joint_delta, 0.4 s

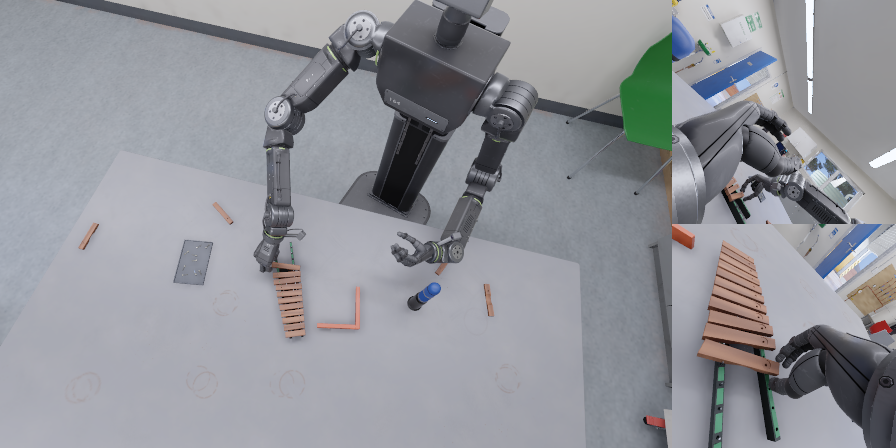R joints 52 26 -74 62 33 -44 47, 633 -164 32, -1 -1 -100, 100 7 -1, 22, tips 12 22 104, 19 56 106, 5 56 106, -8 33 55, -18 32 50. L joints -11 10 5 99 135 -55 -19, 434 147 246, 5 -92 38, -96 -15 -23, 32, tips 13 -17 105, 20 -61 105, 5 -61 106, -9 -34 55, -18 -33 50. Torso joints 784. Base. Camera 837 147 1137, -36 -18 -92, -54 84 5

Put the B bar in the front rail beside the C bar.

R513465504444509506488501t500501500i500500500m500500500r500500500l500500500 L500500500500500500500501t500500500i500500500m500500500r500500500l500500500 B500500500
